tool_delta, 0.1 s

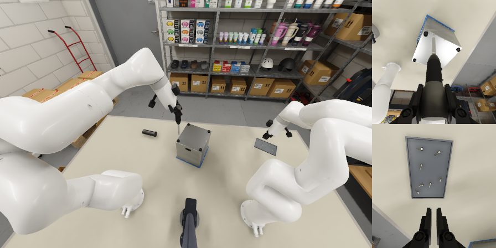R 569 694 538, -17 99 -1, -47 -9 -88, 8. L -41 394 467, 42 91 1, -3 0 100, 34. Camera 1568, 0 73 68, 100 0 0

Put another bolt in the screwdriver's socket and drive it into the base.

R531482520510506533501 L500500499500500500486
